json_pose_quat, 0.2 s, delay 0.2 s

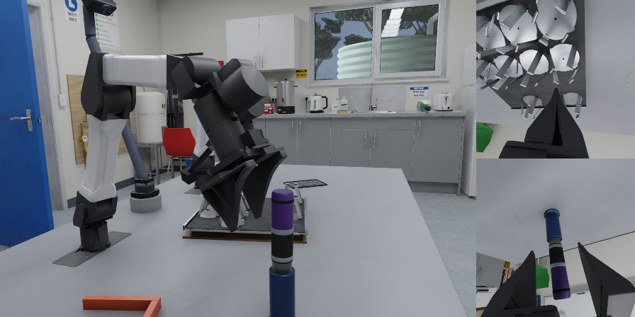R 489 -427 156, 50 -14 -86, 26 97 0, 68. L 319 64 122, 28 -11 -95, 25 97 -4, 0. Camera 672 -941 344, -34 93 -16, 94 34 -3
{"right": {"position": [0.489, -0.427, 0.156], "rotation": [0.266, 0.125, 0.955, -0.036], "gripper": 0.068}, "left": {"position": [0.319, 0.064, 0.122], "rotation": [0.147, 0.123, 0.981, -0.038], "gripper": 0.000}}

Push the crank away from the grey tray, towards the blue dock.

{"right": {"position": [0.518, -0.438, 0.150], "rotation": [0.280, 0.138, 0.949, -0.041]}, "left": {"position": [0.342, 0.140, 0.107], "rotation": [0.037, -0.051, 0.998, -0.019]}}
